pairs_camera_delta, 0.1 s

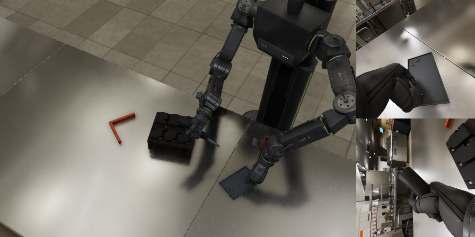R 58 66 1381, 0 53 -85, -75 56 35, 0, tips 30 54 86, 17 30 59, 5 29 59, -7 25 56, -18 25 53. L 301 245 1496, -6 40 91, 55 -75 36, 3, tips 15 -28 90, 15 -51 91, 5 -36 62, -8 -33 56, -18 -33 50. Base. Camera 1326, 0 -65 -76

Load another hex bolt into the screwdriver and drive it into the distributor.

R: position x=+0 y=+0 z=+0 rotation rx=+0.3 ry=+0.1 rz=-0.1 thumb thumb_x=-2 thumb_y=+4 thumb_z=-3 index index_x=+2 index_y=+7 index_z=-13 middle middle_x=+0 middle_y=+9 middle_z=-10 ring ring_x=-1 ring_y=+12 ring_z=-12 little little_x=-1 little_y=+9 little_z=-16 | L: position x=-1 y=+1 z=+0 rotation rx=-0.8 ry=+6.5 rz=+10.8 grip=-1 thumb thumb_x=+0 thumb_y=+0 thumb_z=+0 index index_x=+0 index_y=+0 index_z=+0 middle middle_x=+0 middle_y=+0 middle_z=+0 ring ring_x=+0 ring_y=+0 ring_z=+0 little little_x=+0 little_y=+0 little_z=+0 | base forward=+0 left=+0 turn_left=+0.0
